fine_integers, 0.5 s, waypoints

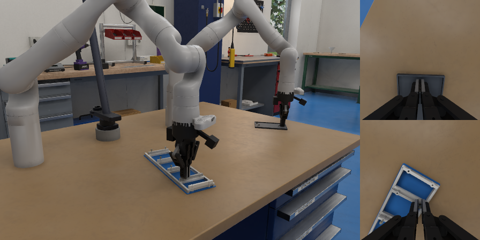R 521 -43 48, 0 1 -100, 28 -96 -1, 6. L 398 711 28, 0 0 -100, 61 -79 0, 2. Camera 1093 -584 408, -71 65 -26, 67 74 1
52067,-4266,4840,-31028,-4456,43,594,39838,71113,2828,29736,10084,33,193

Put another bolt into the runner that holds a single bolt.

52051,-4282,4743,-31028,-4457,43,2094,39833,71120,2818,29741,10082,38,0
